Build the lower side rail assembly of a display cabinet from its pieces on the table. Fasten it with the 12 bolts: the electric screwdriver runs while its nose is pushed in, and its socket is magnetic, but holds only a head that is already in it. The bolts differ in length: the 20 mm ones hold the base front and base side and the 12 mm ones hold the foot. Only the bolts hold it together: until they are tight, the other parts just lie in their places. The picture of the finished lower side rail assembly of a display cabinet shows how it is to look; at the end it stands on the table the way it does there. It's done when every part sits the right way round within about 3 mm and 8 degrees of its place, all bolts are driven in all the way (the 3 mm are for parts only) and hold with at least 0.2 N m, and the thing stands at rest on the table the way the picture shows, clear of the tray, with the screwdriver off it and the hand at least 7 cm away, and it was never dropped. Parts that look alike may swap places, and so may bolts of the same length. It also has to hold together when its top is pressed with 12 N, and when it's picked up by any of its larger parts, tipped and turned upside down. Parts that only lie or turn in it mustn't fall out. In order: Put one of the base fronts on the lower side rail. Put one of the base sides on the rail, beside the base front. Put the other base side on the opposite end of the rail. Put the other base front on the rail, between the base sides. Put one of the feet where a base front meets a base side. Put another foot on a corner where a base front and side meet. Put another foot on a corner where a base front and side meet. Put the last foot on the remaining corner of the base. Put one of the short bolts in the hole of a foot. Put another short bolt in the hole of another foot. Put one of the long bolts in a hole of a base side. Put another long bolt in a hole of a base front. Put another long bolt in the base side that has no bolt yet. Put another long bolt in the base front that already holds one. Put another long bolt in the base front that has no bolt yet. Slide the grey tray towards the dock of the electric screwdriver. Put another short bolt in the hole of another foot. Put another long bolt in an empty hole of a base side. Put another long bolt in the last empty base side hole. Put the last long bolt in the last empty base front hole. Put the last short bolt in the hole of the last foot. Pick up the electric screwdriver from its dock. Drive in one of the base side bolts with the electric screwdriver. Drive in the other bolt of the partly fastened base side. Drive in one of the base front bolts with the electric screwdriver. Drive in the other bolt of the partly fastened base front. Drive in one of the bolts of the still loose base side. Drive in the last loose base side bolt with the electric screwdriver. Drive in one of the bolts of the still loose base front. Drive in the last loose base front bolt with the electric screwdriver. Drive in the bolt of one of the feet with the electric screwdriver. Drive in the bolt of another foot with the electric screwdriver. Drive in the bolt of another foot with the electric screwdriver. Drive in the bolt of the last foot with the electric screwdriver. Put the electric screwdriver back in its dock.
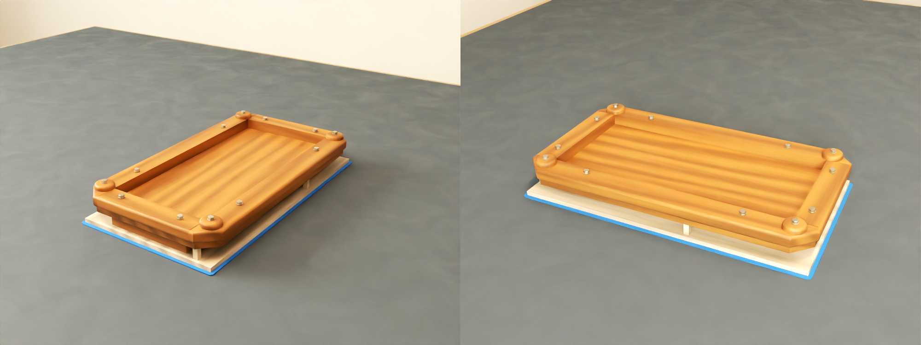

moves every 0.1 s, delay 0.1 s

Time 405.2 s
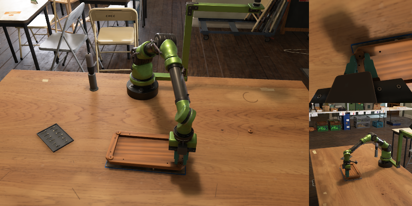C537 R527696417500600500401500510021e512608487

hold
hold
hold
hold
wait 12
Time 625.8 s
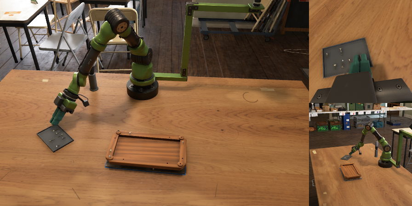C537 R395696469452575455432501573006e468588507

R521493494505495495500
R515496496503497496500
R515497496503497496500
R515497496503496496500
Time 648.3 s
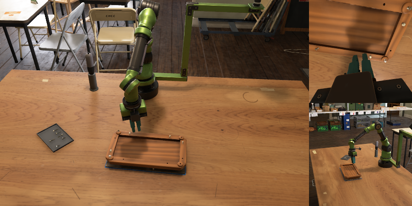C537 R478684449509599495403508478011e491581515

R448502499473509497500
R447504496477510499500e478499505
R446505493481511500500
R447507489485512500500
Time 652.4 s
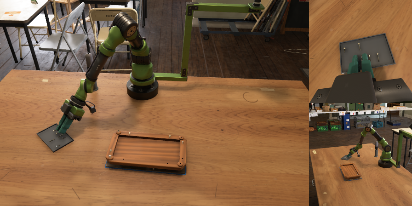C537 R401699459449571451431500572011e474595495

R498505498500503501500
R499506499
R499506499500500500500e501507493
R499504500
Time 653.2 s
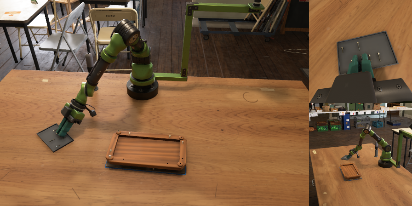C537 R400703459447571453433500574011e476599490

R500500500500500500489
hold
hold
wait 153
R500496500
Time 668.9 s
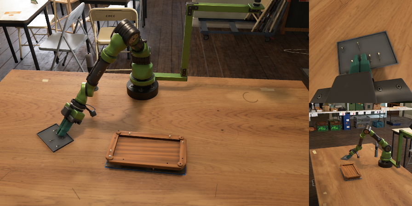C537 R400703459447571453433500574006e476599490

R500485501
R499473503499498499500
R498464507498494497500
R497460509497492495500
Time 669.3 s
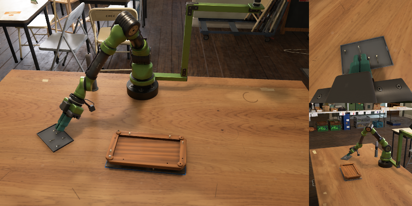C537 R400694460450571451431501572006e476594496

R497460507497493495500e485471557
R497462504497494495500
R499463500497495495500
R502465493498498493500
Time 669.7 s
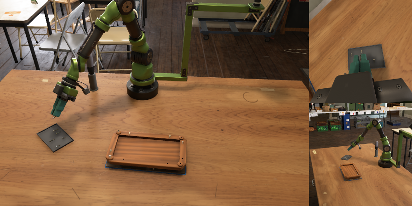C537 R399674462462572442424511564006e471580523

R504466488498500492500
R507465484498502491500
R509462480499504488500
R514463475499508485500
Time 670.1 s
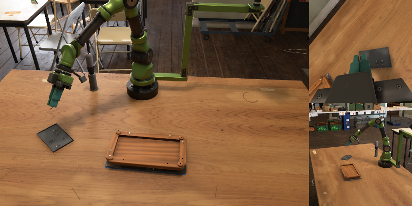C537 R402658455471575441428523565006e476578527

R520467470500513483500
R528473469501516482500
R538479474502517483500
R544487481503519483500
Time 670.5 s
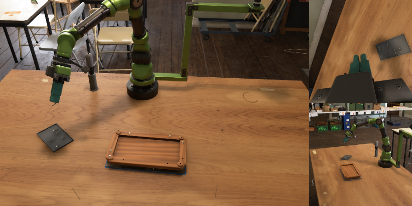C537 R415645443479583448452538579006e481578524

R544498489506522482500
R539508496509523480500
R532516499510523478500
R526520501511523478500
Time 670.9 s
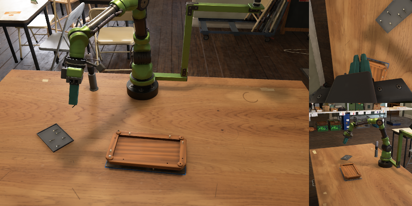C537 R431647440488592463488536593006e485578522

R524521501512522478500
R524520501512522477500
R525519500511522477500
R526520498509523479500
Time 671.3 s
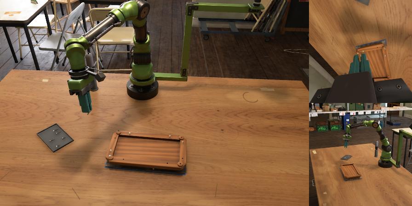C537 R443657441515597483535511593006e485584508

R528522495506525481500
R529525491501527484500
R529528485493529491500
R528530481488530496500
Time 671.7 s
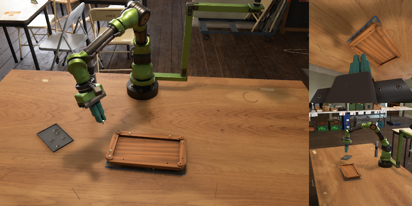C537 R454666438530593478566496575006e486587504

R527531480487531498500
R526530481487530499500
R524527483488528499500
R519524486490524499500
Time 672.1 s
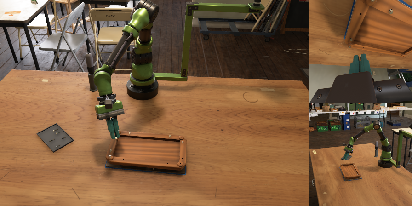C537 R468681429515584447595504532006e496585508

R512522489493517500500
R507519492496509500500
R503515495
R500510497500501500500
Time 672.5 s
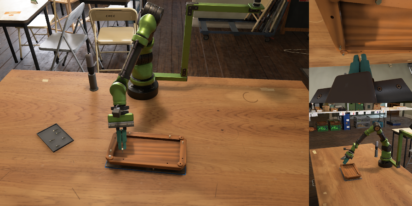C537 R472690425506580440599505516006e500588504

R501506497
R501503498
R500501499
hold
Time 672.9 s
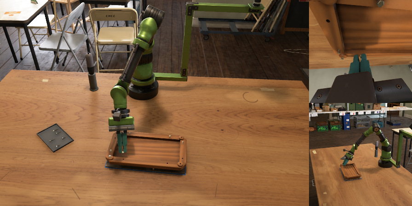C537 R472692424505580441599505516006e501589502

R500500500
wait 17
R500500499
R501501497
R501501495
R501501495
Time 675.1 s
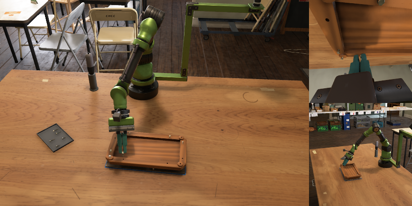C537 R472692423506580440599505516006e501590501

R500502496
R500502496
R500501497
R500501499
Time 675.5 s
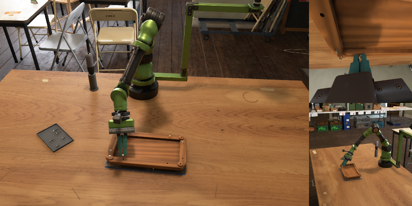C537 R473693421505580440599505516006e501591500

R500502500
hold
R500501500
R500501500
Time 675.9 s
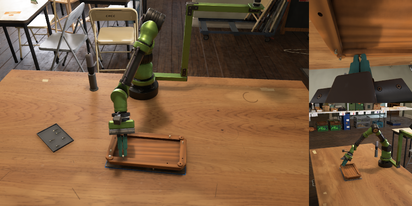C537 R473693421505580440599505516006e501591500

R500501500
hold
R500501500
R500502500
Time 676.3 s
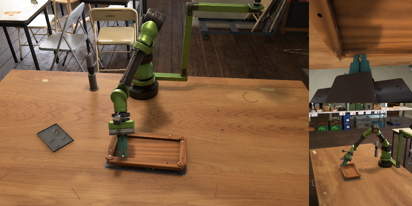C537 R473694421505580440599505515006e501592499

R500502501
R500502501
R500503500
hold
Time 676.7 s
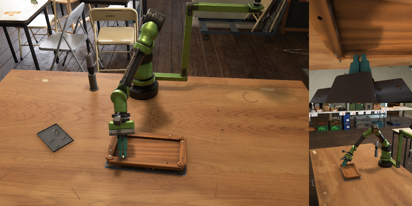C537 R472695421505580441599505515006e501592499

R500501500
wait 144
R500500500500500500514
R500500500500500500505
hold
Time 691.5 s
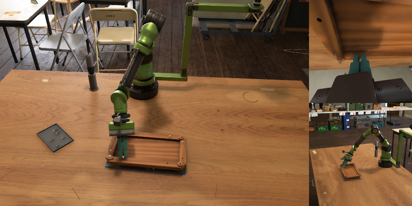C537 R472695421505580440599505516006e501592498

hold
hold
hold
R500498500
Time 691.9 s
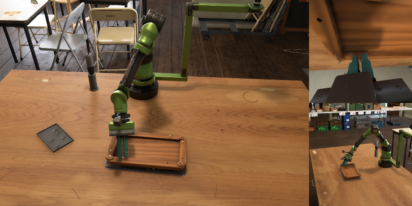C537 R472695421505580440599505516011e501592498

R499489504
R495482508501499500500
R480487512504496500500e491493507
R464496515507493501500
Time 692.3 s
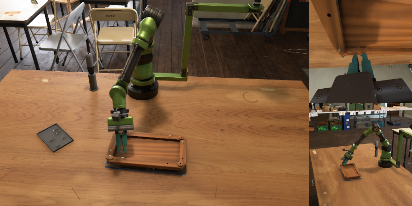C537 R468690425507582443598505518011e499589502

R456502517509491502500
R452504519510490502503
R451505519511490502500
R451505518510491502500
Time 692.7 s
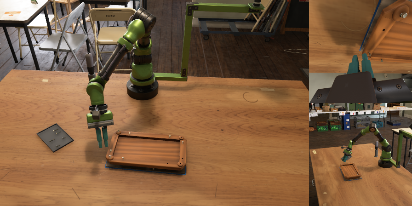C537 R450691431511588455595504531011e492591498

R451505518510491503496
R451505519510490503500
R451504519509490503500
R450504519509490504500
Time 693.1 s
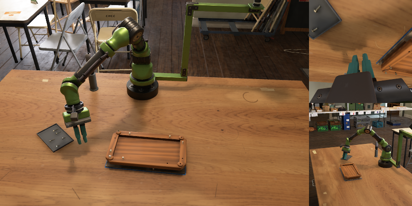C537 R425693440513595472588502547009e476599490

R450505519509490505500
R451506519509491505500
R451505518509491505500
R451505517508491506500
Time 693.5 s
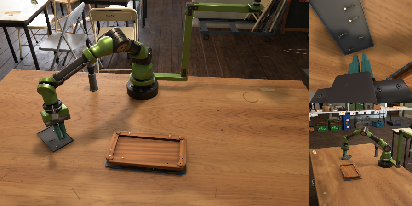C537 R403695448508599488580501560009e463609486

R453504516508491506500
R458504515507492505500
R467506512505494504500
R478508508503496503500
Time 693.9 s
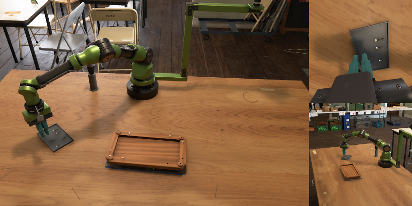C537 R384697454502600499572500569009e451618486

R490510503
R497510500500499501500
R500507499
R500504500
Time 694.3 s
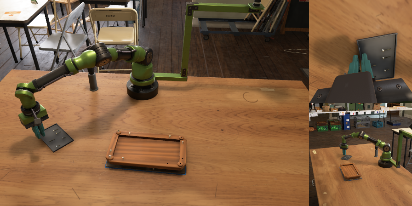C537 R381701454500600500570500571009e449621486

R500502500
hold
hold
hold
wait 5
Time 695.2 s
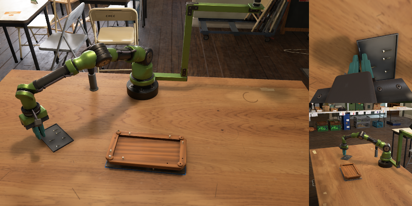C537 R381702454500600500570500571009e449621486

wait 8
R500503500
R500505500
R500506500
R500505500
R500504500
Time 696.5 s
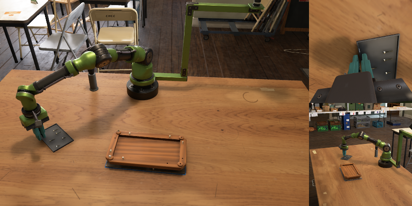C537 R381704454500600500570500571009e449622485

R500503500
R500502500
R500502500
hold
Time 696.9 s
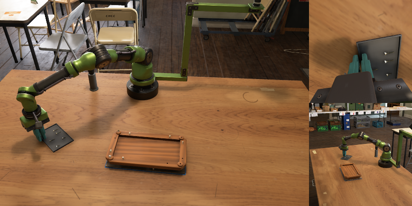C537 R381705454500600500570500571009e448622485

hold
R500500500500500500491
hold
hold
hold
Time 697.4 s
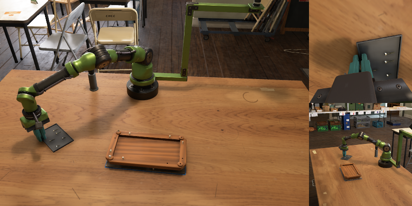C537 R381705454500600500571500571003e448623485

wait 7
R501500501
R502500502
R504500504
R506500506
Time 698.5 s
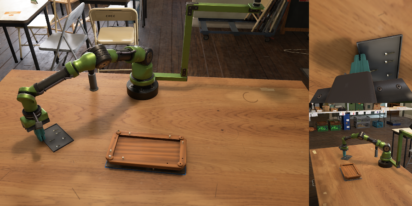C537 R382705455500600499571501571003e449622485

R508500507e508495497
R509500508
R510500509
R511500511
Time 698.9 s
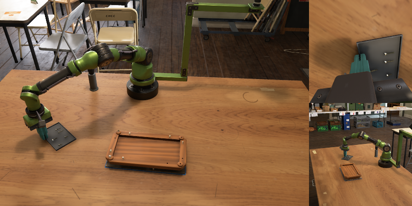C537 R384705457499600499571501571003e453619485

R512500512
R512500512
R512500511
R512500510
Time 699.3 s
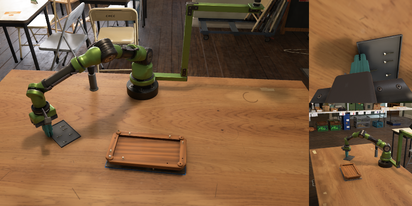C537 R388705461500600499571501571003e455615485

R512500510
R511500511
R511500511
R511500512
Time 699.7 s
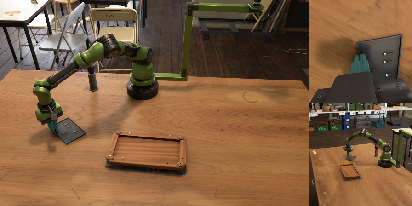C537 R393705466499600499571501571003e459611486

R511500512
R511500511
R511500511
R511500510
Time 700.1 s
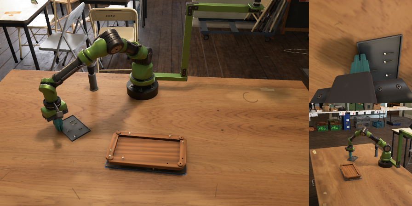C537 R398705471500600499571501571003e462606488

R510500509
R508501508
R506501507
R506500506
